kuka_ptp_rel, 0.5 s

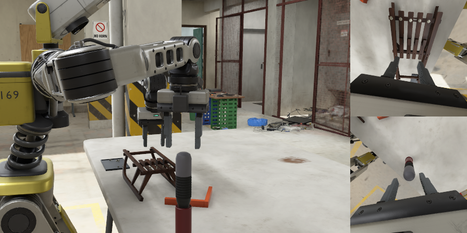R joints 133 86 -122 127 -81 97 -19, 312 -345 249, 0 0 -100, 87 -50 0, 56. L joints 90 20 -98 111 -93 94 -7, 356 63 155, 1 20 -98, -99 14 1, 48. Torso joints 405. Base. Camera 22 -1135 447, 32 93 -16, 95 -32 0

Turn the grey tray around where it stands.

L: PTP_REL {A1 -2.19, A2 26.42, A3 -2.73, A4 17.53, A5 -6.77, A6 -5.75, A7 -5.40}
L: GRIP(88.2)
